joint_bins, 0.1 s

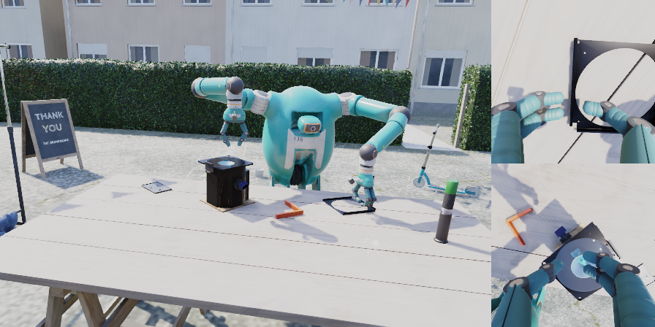R joints 78 93 -60 107 104 -93 125, 397 -390 297, 0 0 -100, -2 -100 0, 29, tips 0 -24 145, 12 23 147, -12 23 147. L joints 83 47 -95 88 88 -64 70, 475 170 42, -1 0 -100, -98 -21 0, 24, tips 0 21 129, 12 -20 131, -12 -20 130. Torso joints 488. Base. Camera 1811 -488 587, -96 10 -26, 10 99 3

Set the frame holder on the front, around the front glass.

128 128 128 128 128 128 128 60 128 128 128 128 128 128 128 128 128 126 127 127 126 126 130 128 49 128 128 128 128 128 128 128 128 128 128 128 128 128
